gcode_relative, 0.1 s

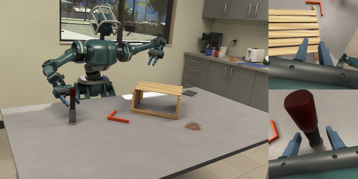R 680 -477 122, 82 27 -50, 31 -95 0, 62. L 521 166 295, 34 -63 -69, -88 -47 -1, 26. Base. Camera 1893 -904 589, -79 54 -28, 54 84 8

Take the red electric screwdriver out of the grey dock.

T1 G91 G1 X2.5 Y1.3 Z-1.7
